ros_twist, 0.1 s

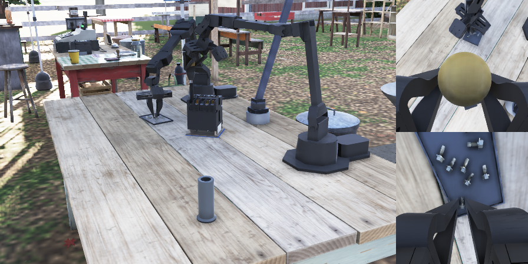R 402 -187 34, 0 -3 -100, -99 12 0, 10. L 320 29 265, 25 -44 -86, -86 -51 1, 35. Camera 897 1484 525, -36 -88 -31, -92 39 -2

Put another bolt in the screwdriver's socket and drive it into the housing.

right_twist: {linear: {x: 0.000, y: 0.000, z: 0.000}, angular: {x: 0.00, y: 0.00, z: 0.00}}
right_gripper: {position: 0.010}
left_twist: {linear: {x: 0.001, y: -0.002, z: 0.005}, angular: {x: 0.00, y: 0.00, z: 0.00}}
left_gripper: {position: 0.025}
